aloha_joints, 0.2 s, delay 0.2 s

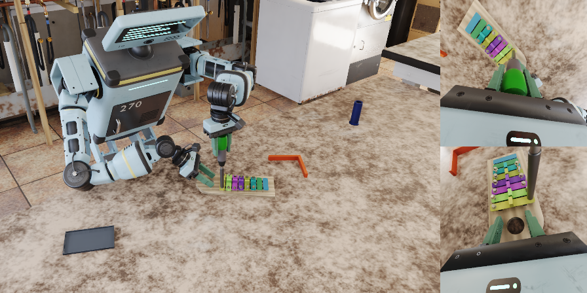R joints 74 22 -60 111 -149 62 23, 528 40 27, 51 58 -63, 76 -66 0, 48. L joints 127 10 -80 70 89 -103 54, 585 40 184, 1 4 -100, -11 -99 -4, 38. Torso joints 328. Base. Camera 1486 -697 915, -66 54 -53, 62 79 3
[2.213, 0.168, -1.402, 1.216, 1.551, -1.798, 0.936, 0.34, 1.295, 0.381, -1.049, 1.942, -2.596, 1.080, 0.393, 0.43, 0.328, 0.000, 0.000, 0.000]

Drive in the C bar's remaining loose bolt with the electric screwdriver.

[2.210, 0.168, -1.399, 1.213, 1.546, -1.796, 0.831, 0.25, 1.294, 0.378, -1.054, 1.934, -2.596, 1.083, 0.392, 0.43, 0.328, 0.000, 0.000, 0.000]
